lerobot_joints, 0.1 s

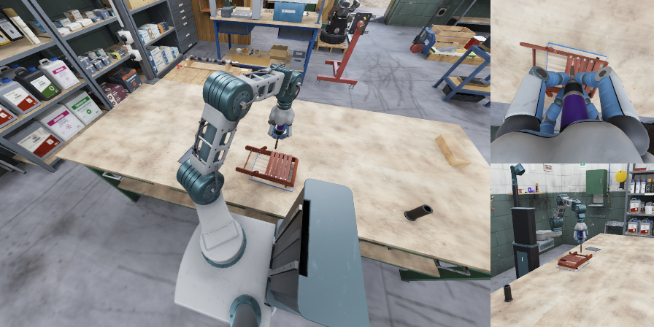R joints 51 67 25 85 1 68 96, -46 -508 218, -2 -2 -100, -81 59 0, 21, tips 0 -20 155, 19 0 156, 0 20 155, -19 0 154. Torso joints 571. Base. Head -75 54. Camera -41 92 773, 15 -57 -81, -97 -26 0
{"j1.pos": 51.3, "j2.pos": 67.3, "j3.pos": 25.4, "j4.pos": 84.7, "j5.pos": 1.3, "j6.pos": 68.4, "j7.pos": 96.1, "grip.pos": 13, "thumb_x.pos": 0.0, "thumb_y.pos": -19.7, "thumb_z.pos": 155.5, "index_x.pos": 19.3, "index_y.pos": 0.0, "index_z.pos": 155.6, "middle_x.pos": 0.0, "middle_y.pos": 20.1, "middle_z.pos": 155.4, "ring_x.pos": -19.2, "ring_y.pos": 0.0, "ring_z.pos": 154.4, "t1.pos": 570.5, "forward.pos": 0.0, "left.pos": 0.0, "turn_left.pos": 0.0, "pan.pos": -75.0, "tilt.pos": 54.0}

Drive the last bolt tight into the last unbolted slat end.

{"j1.pos": 56.6, "j2.pos": 66.2, "j3.pos": 28.2, "j4.pos": 80.4, "j5.pos": 1.3, "j6.pos": 69.8, "j7.pos": 95.3, "grip.pos": 4, "thumb_x.pos": 0.0, "thumb_y.pos": 2.3, "thumb_z.pos": 142.5, "index_x.pos": -18.7, "index_y.pos": -1.0, "index_z.pos": 126.6, "middle_x.pos": 2.0, "middle_y.pos": -17.9, "middle_z.pos": 128.4, "ring_x.pos": 15.7, "ring_y.pos": -1.0, "ring_z.pos": 129.5, "t1.pos": 570.6, "forward.pos": 0.1, "left.pos": 0.0, "turn_left.pos": 0.0, "pan.pos": -75.0, "tilt.pos": 54.0}
